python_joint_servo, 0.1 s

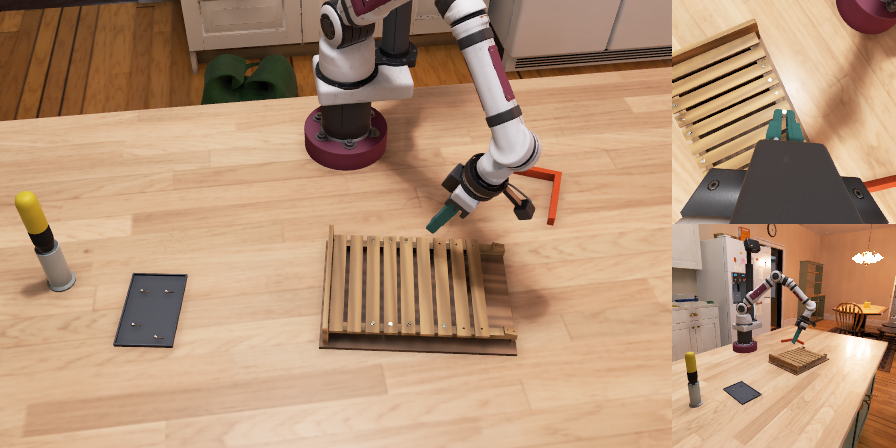R joints -24 42 93 -33 81 137, 334 106 98, -28 -31 -91, -76 64 2, 6. Camera 1131 -171 995, -67 9 -74, 13 99 0
arm.servo_j([-0.422, 0.726, 1.626, -0.583, 1.418, 2.386])
arm.gripper.move(0.006)

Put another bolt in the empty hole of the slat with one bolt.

arm.servo_j([-0.470, 0.773, 1.608, -0.569, 1.378, 2.456])
arm.gripper.move(0.004)
